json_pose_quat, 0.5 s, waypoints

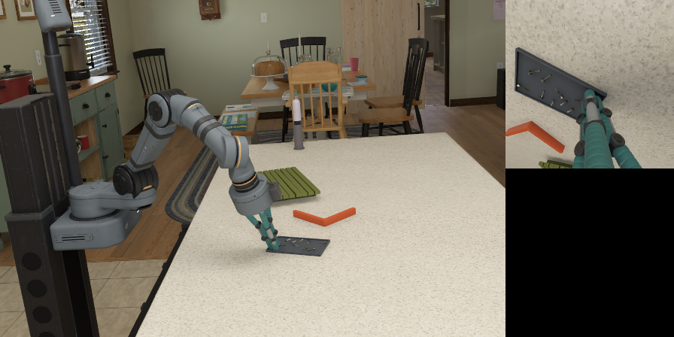R 605 -205 18, 25 28 -93, -57 -73 -37, 3. Base. Camera 713 -1646 631, -10 96 -27, 99 8 -8
{"arm": {"position": [0.605, -0.205, 0.018], "rotation": [0.175, -0.928, 0.322, -0.072], "gripper": 0.003}, "base": [0.000, 0.000, 0.000]}

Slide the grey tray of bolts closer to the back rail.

{"arm": {"position": [0.536, -0.236, 0.008], "rotation": [0.170, -0.951, 0.254, -0.046], "gripper": 0.006}, "base": [0.000, 0.001, 0.000]}
